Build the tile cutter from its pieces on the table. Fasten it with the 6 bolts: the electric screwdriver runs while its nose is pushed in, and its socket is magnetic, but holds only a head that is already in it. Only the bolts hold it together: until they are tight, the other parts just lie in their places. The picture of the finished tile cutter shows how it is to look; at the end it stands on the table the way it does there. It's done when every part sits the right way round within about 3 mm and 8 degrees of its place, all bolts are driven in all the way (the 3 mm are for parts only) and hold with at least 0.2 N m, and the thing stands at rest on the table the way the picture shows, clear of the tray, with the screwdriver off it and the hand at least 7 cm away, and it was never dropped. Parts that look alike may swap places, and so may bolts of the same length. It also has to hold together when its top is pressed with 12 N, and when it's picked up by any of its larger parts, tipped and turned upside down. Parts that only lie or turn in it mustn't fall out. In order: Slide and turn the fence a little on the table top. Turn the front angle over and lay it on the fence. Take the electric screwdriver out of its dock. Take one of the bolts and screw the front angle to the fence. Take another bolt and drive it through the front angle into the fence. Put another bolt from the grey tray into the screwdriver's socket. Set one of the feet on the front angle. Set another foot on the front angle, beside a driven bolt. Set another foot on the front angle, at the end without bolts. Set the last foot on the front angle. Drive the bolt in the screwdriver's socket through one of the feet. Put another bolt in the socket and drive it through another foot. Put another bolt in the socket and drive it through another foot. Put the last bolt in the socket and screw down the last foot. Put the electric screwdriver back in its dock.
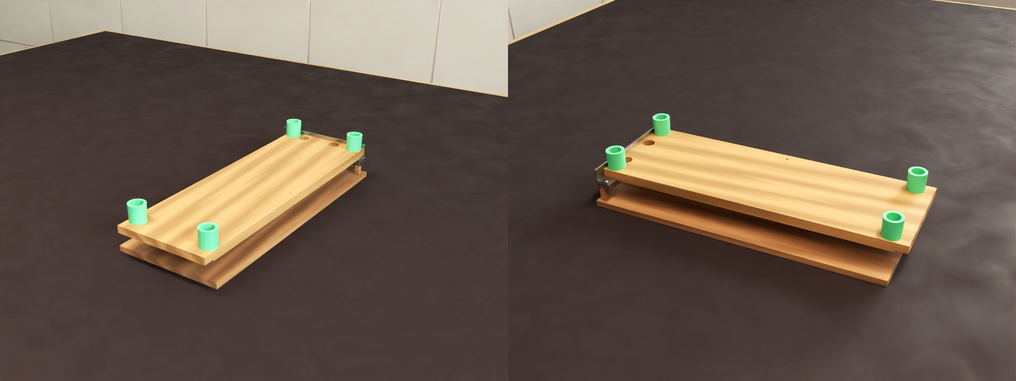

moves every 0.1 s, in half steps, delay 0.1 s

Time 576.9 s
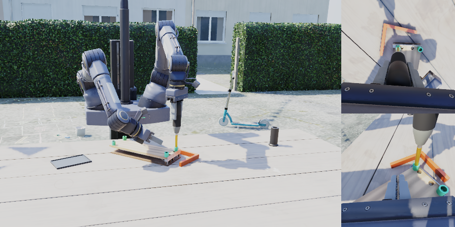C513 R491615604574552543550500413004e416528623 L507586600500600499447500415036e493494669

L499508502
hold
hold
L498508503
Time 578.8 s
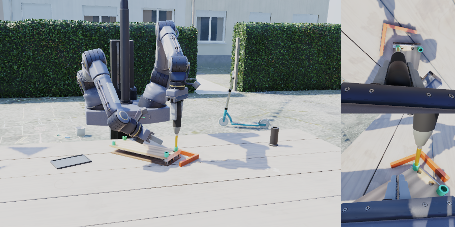C513 R490615604574552543550500413004e416528623 L507587599500600500447500415036e493494669

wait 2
R499502502
R499510502
R499520502
R501524503499500502500
R501524503
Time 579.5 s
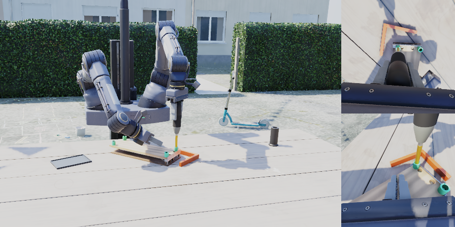C513 R490618604574552543550500413004e416530622 L507587599500600500447500415036e493494669

R501516503
R499508502
hold
hold
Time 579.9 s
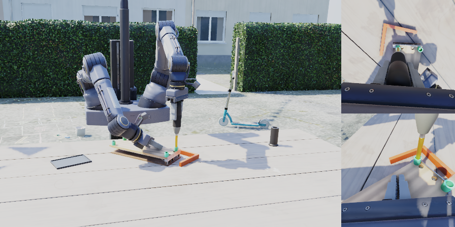C513 R490621604574553542550500413004e416532622 L507587599500600500447500415036e493494669

hold
hold
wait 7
L498508503
L498502503
